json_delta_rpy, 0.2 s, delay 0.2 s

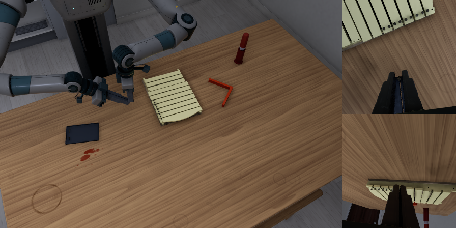R 568 -1 78, 26 74 -62, -94 34 0, 2. L 576 18 103, 0 0 -100, 94 -33 0, 14. Base. Camera 1363 -197 1133, -50 27 -82, 46 89 2

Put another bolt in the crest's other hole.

{"right": {"grip": 0.00}, "left": {"position": {"x": -0.1, "y": -0.4, "z": 0.1}, "rotation": {"roll": -0.2, "pitch": -0.4, "yaw": 0.0}, "grip": 0.06}}
